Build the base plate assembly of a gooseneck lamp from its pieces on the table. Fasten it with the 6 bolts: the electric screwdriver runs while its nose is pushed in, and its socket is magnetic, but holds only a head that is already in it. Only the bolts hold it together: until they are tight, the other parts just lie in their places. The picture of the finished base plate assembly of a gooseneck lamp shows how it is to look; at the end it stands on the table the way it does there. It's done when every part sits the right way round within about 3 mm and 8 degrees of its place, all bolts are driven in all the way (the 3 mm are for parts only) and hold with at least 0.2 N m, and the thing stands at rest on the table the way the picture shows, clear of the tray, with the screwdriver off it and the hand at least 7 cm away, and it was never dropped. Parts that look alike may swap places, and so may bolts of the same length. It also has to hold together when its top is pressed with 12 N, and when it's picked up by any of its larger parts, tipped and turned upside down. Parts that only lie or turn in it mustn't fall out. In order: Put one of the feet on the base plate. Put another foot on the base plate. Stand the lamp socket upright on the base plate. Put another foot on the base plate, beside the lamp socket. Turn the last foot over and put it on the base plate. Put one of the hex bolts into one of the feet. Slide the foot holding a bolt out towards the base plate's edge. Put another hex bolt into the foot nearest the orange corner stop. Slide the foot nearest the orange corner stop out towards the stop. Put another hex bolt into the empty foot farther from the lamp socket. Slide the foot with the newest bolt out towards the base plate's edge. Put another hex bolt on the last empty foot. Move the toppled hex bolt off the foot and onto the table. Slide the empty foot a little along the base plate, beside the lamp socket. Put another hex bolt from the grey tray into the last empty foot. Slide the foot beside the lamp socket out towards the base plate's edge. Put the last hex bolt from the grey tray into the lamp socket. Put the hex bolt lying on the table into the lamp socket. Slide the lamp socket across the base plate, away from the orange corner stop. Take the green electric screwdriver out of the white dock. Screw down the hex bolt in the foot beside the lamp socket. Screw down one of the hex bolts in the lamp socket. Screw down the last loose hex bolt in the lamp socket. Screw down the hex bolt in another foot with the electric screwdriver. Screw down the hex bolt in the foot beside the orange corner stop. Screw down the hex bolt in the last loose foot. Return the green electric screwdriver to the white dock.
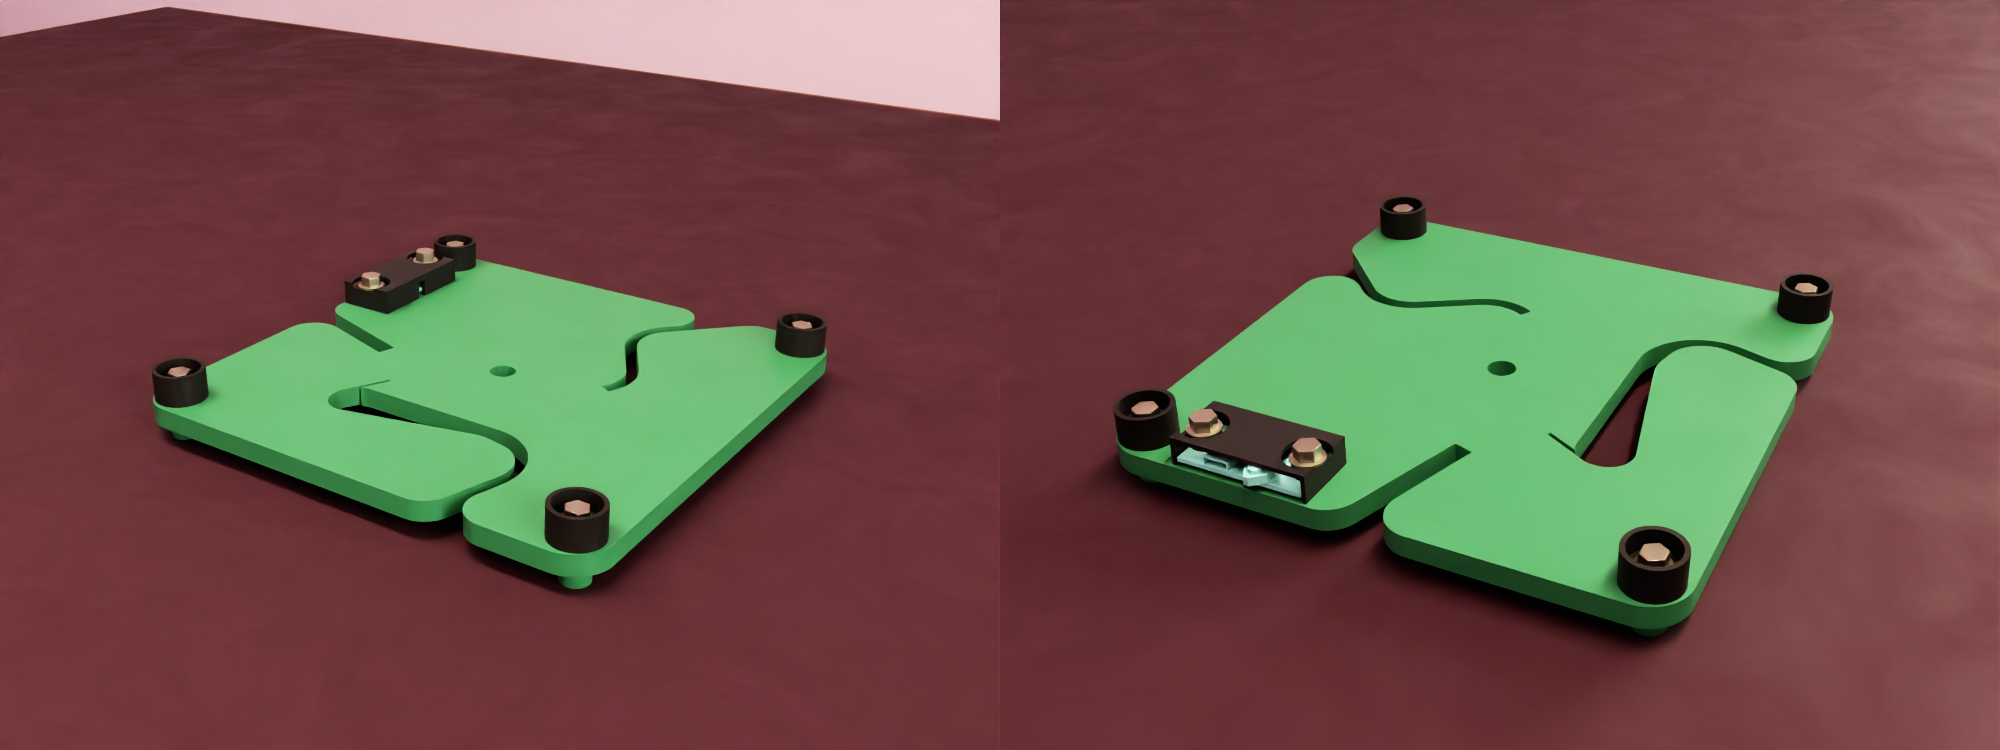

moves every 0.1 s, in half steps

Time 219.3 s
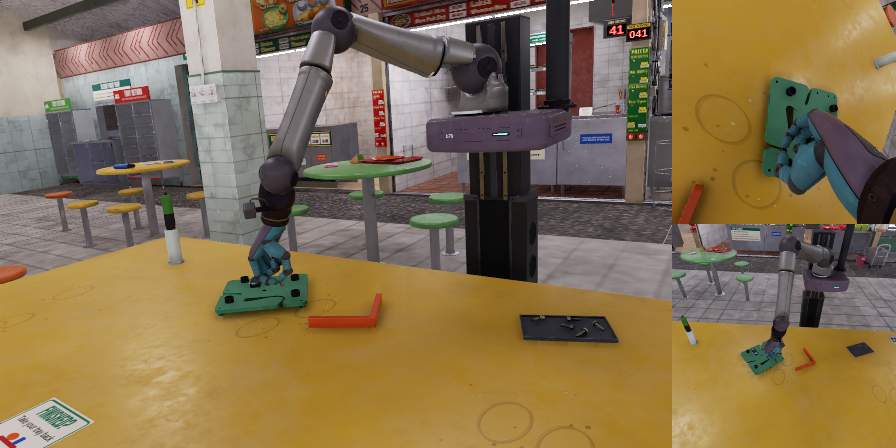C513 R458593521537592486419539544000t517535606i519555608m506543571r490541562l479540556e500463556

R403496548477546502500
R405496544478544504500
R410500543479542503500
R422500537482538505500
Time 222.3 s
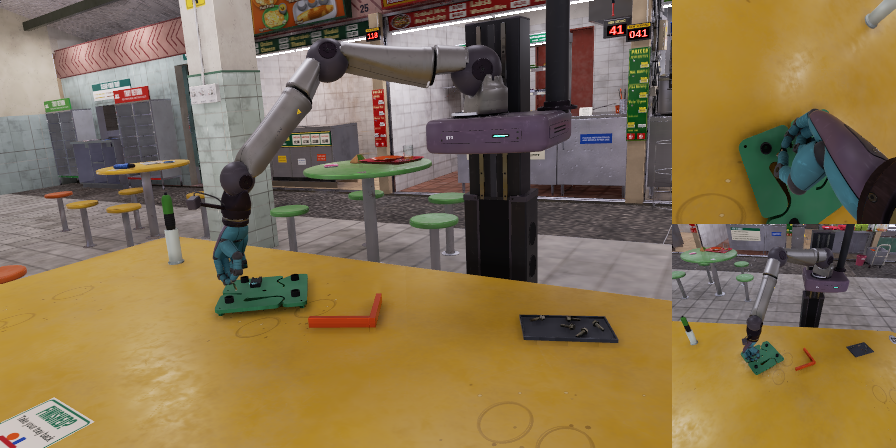C513 R433595532522587456441548565000t517535606i519555608m506543571r490541562l479540556e496476571

hold
hold
hold
hold
Rt500502499
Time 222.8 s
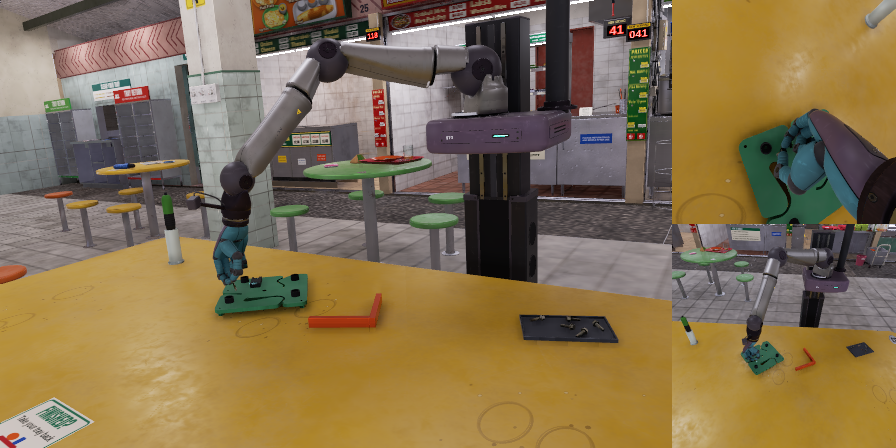C513 R433595532522587456441548565000t517534607i519555608m506543571r490541562l479540556e496476571

hold
hold
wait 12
R499498497502500501500
R498498496t500501499i500499499r500500501
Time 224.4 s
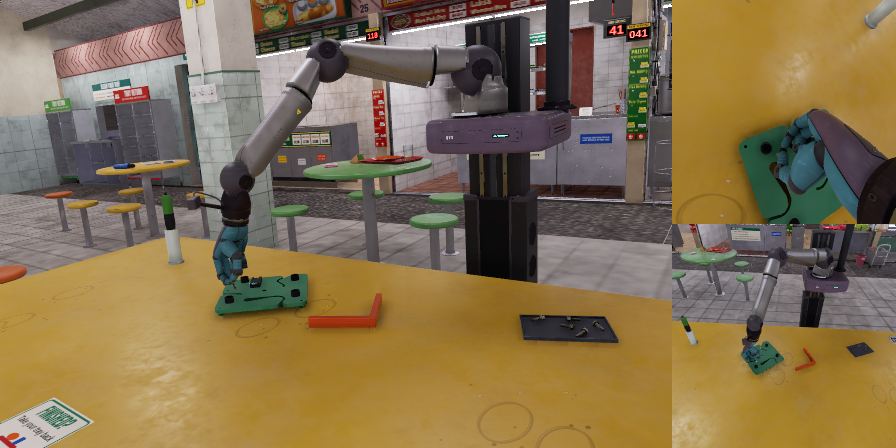C513 R432595531522587456441547565000t517534607i519555608m506543571r490541562l479540556e496476571

R497500493503500502500l500500501
R497500493503500502500
R496500492503500502500
R497500491504500501500t500501500m500500501
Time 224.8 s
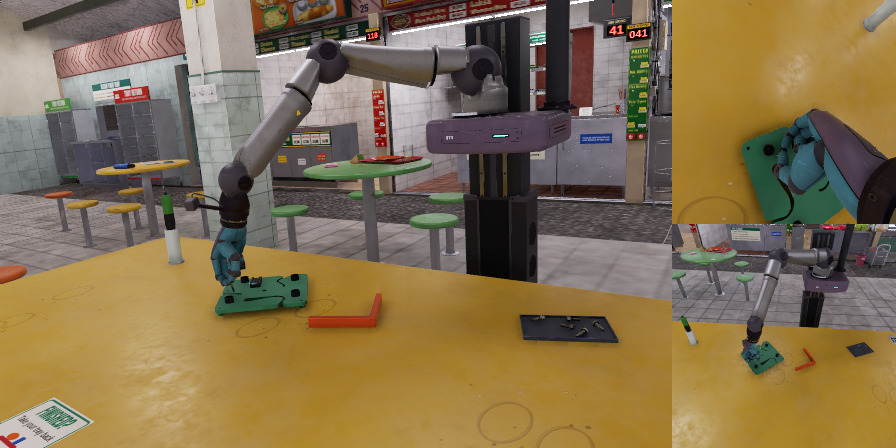C513 R431595530521588458440546566000t517535606i519555608m506543571r490541563l479540557e496477569

R497500491506500502500
R497498491
R496498492505500503500
R496498492
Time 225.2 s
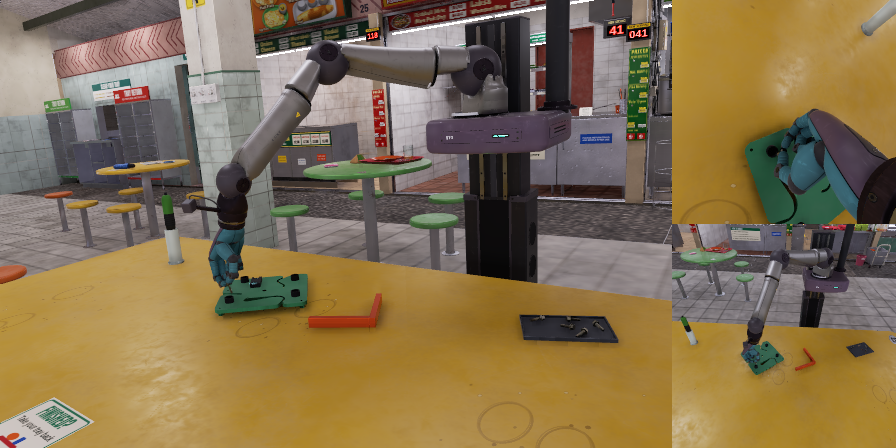C513 R431595529520590460440543567000t517534607i519555608m506543571r490541563l479540557e496478567

R496500492503500502500
R496500492503500502500
R496502495503500502500
R498504496503500502500
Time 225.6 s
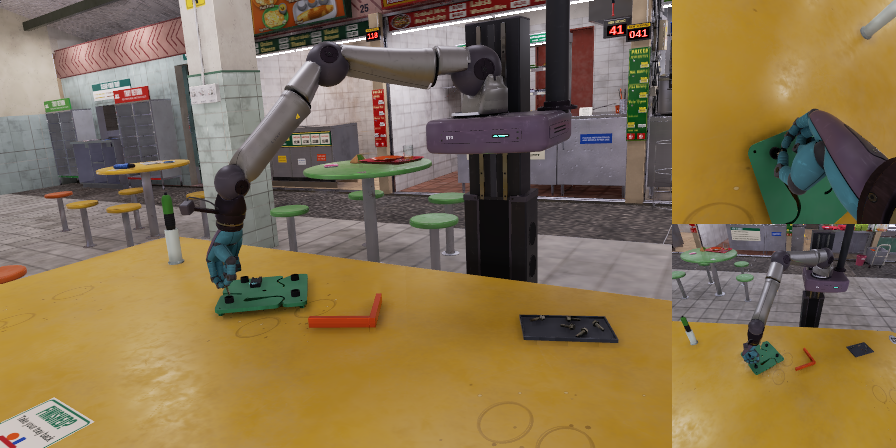C513 R429596528519590462439542568000t517534607i519555608m506543571r490541563l479540557e496479564

R499506497
R501508498
R503508499r500499501
R503506499
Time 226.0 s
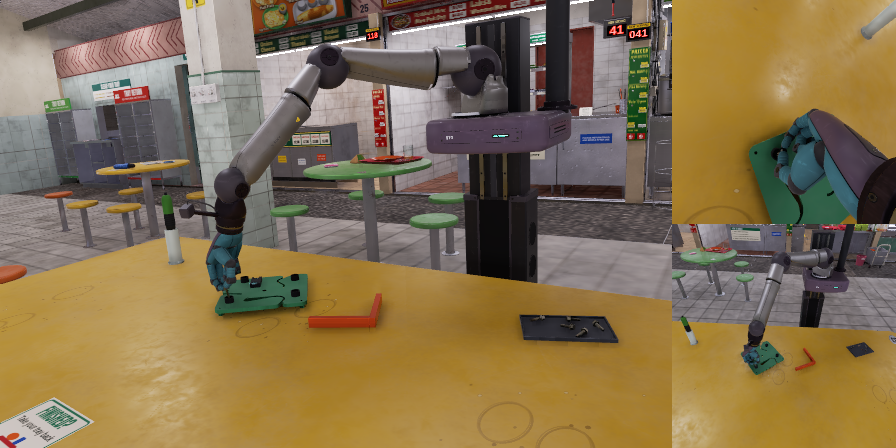C513 R429597528519591463439541568000t517534607i519555608m506543571r490540564l479540557e496480563

hold
R502500501
R502500501
R503502502
hold
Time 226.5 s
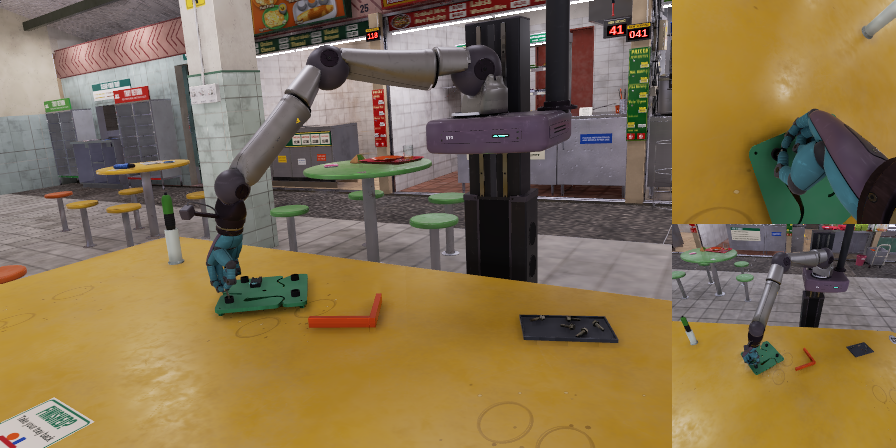C513 R429598528519591463439541568000t517534607i519555608m506543571r490540564l479540557e496481563

R502502501
hold
hold
R503500499
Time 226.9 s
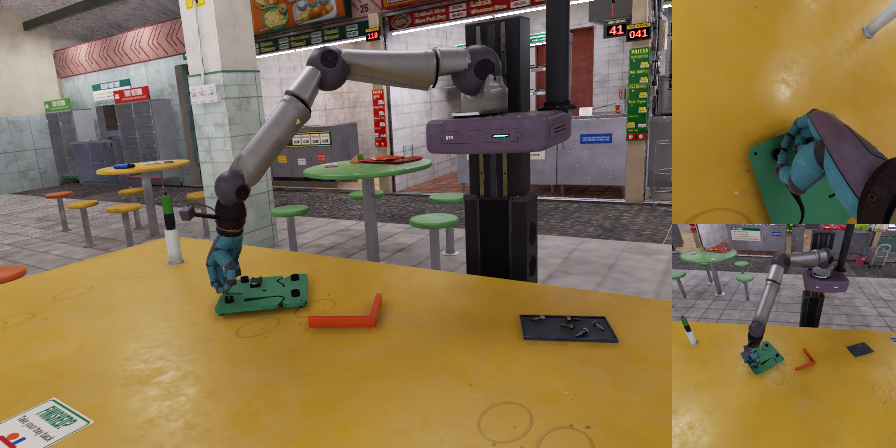C513 R429598528519591463439541568000t517534607i519555608m506543571r490540564l479540557e496481563

hold
R502502501
R502500501502500501500
R501500503503500502500
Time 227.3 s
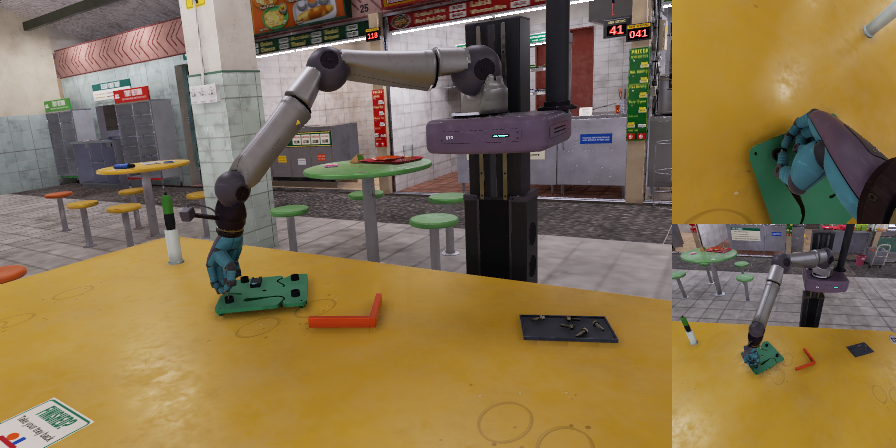C513 R429599528519591463439541568000t517534607i519555608m506543571r490540564l479540557e496482563

R502498504506500506500
R502498501509500508500
R503496499509500508500
R503496499510500510500
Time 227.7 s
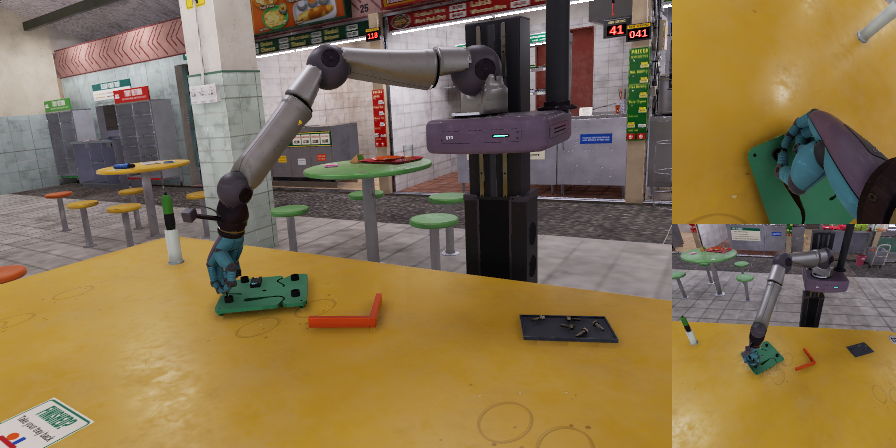C513 R429599528516593466438536570000t517534607i519555608m506543571r490540564l479540557e496480560

R503496499510500510500
R504496498510500510500
R505496496509500508500
R504496498509500508500e507490464
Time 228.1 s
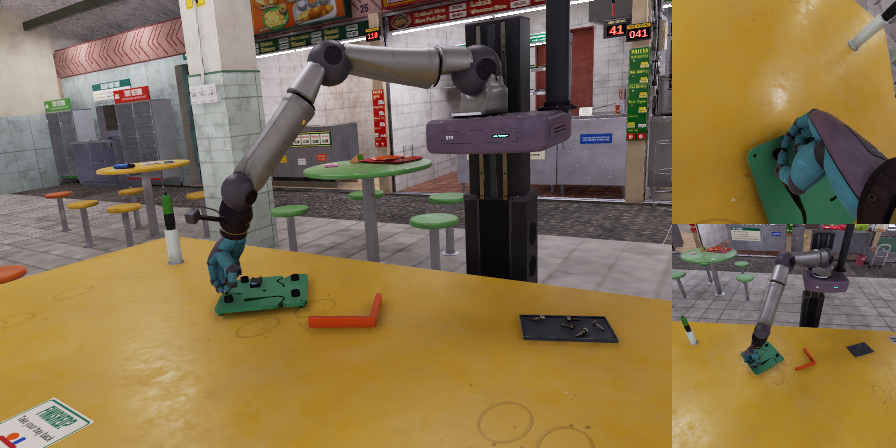C513 R429599528511595472436529571000t517534607i519555608m506543571r490540564l479540557e497479556

R504496498509500508500
R506496499510500510500
R506498499510500510500
R506498499510500510500
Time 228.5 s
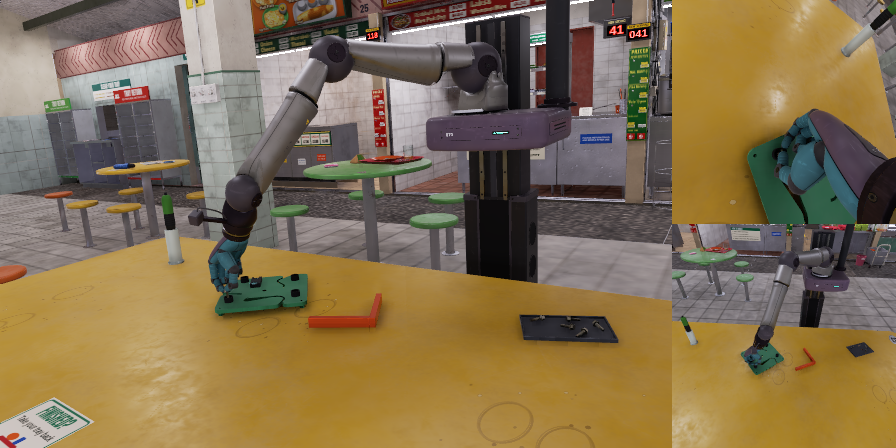C513 R429599528507597477435522573000t517534607i519555608m506543571r490540564l479540557e498477550

R504496498509500508500
R504498498510500510500
R504498498510500510500
R504498498510500510500
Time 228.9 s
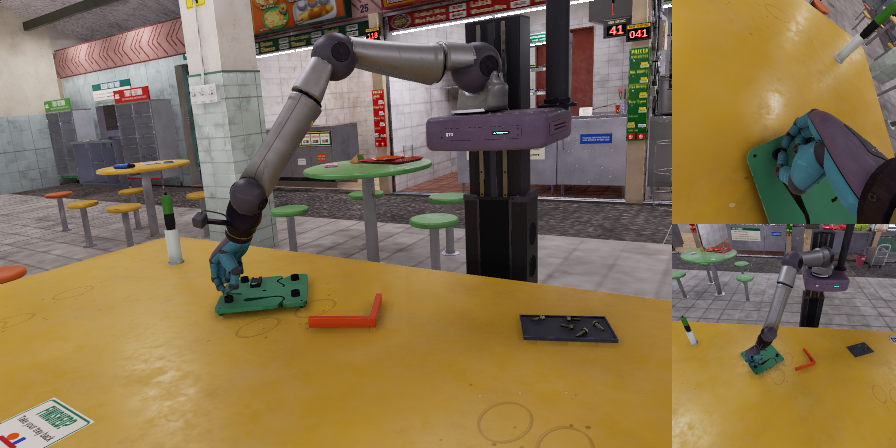C513 R429599527502598482434515574000t517534607i519555608m506543571r490540564l479540557e500477545

R504498498510500510500
R504496498510500510500
R504496498510500510500
R503496499510500510500
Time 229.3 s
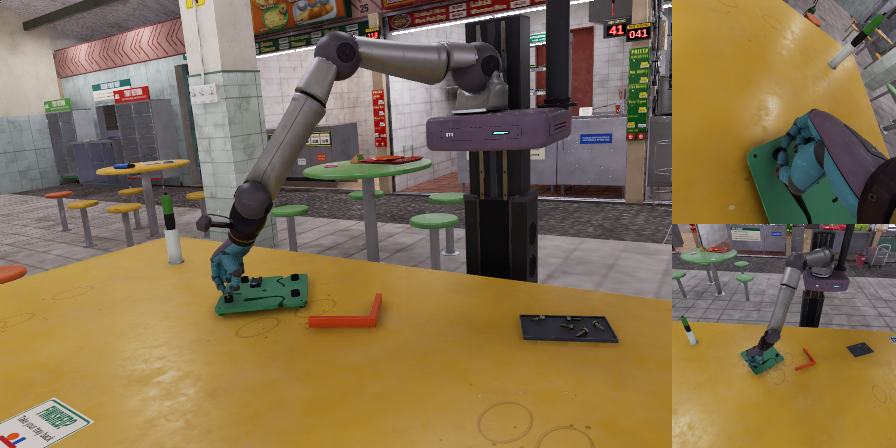C513 R429599527497599488434507574000t517534607i519555608m506543571r490540564l479540557e502477540

R503498499509500511500
R506500499511500512500
R506500499510500510500
R506498499507500507500
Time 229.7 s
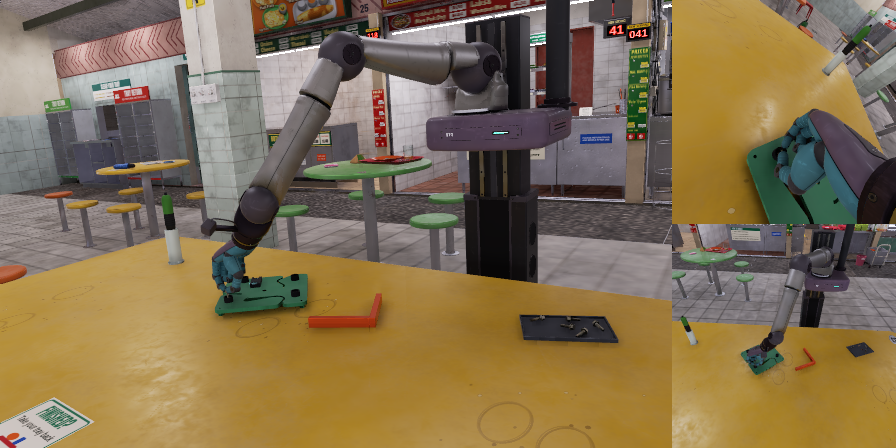C513 R430599527491599493433499575000t517534607i519555608m506543571r490540564l479540557e504478535

hold
hold
hold
Ri500499500
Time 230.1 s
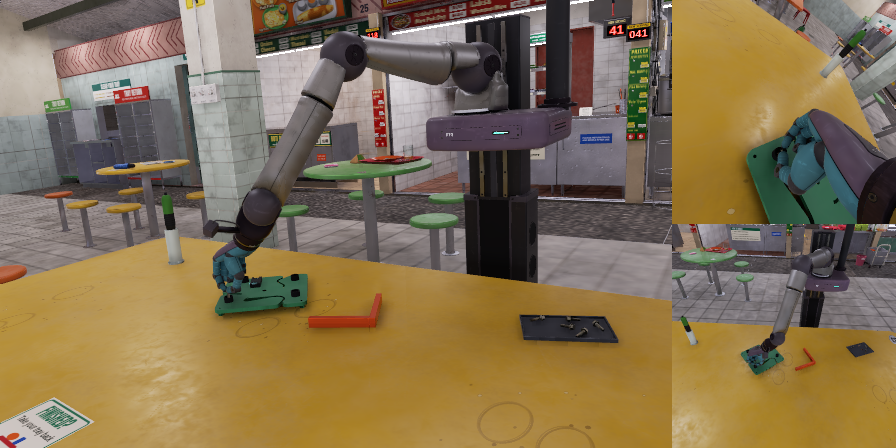C513 R430598527489599495433497574000t517534607i519555608m506543571r490540564l479540557e505478533

hold
hold
hold
hold
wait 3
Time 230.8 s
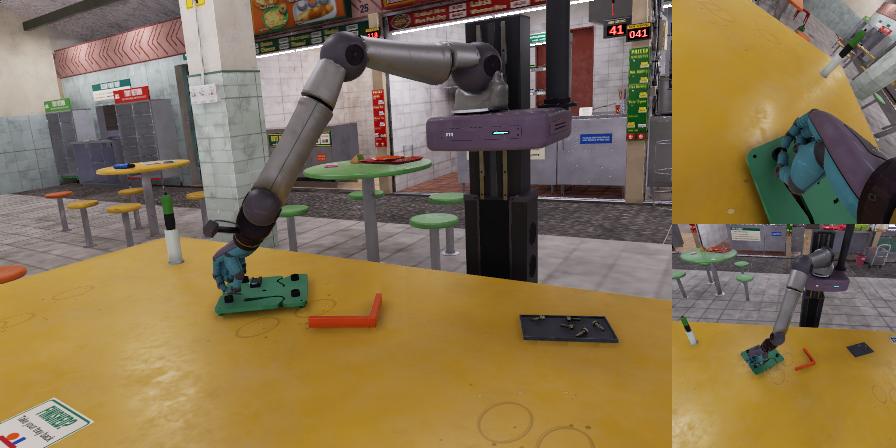C513 R430598527489599495433497574000t517535607i519555608m506543571r490540564l479540557e505478533

R502500501502500501500
R503500499505500503500
R505502496509500508500
R505500496510500510500t500501499
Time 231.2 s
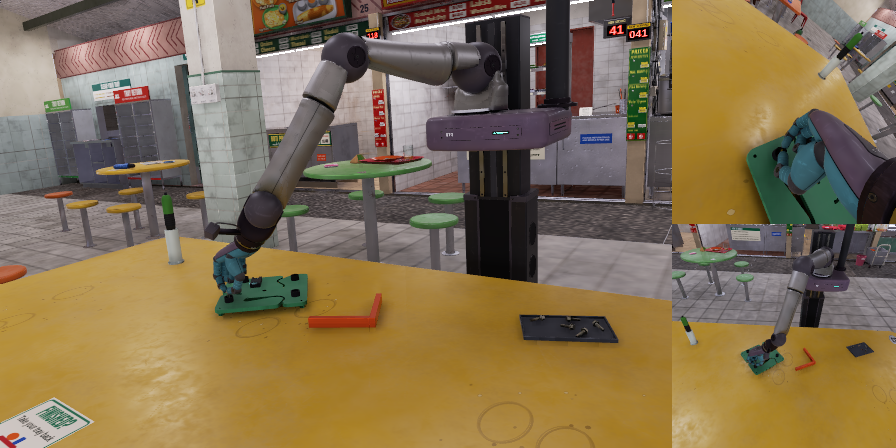C513 R430599527487599498433493574000t517535607i519555608m506543571r490540564l479540557e505479532

R503500495510500510500
Rt500501500i500499500
Rt500499500i500501500
R502500501t500496501i500503500
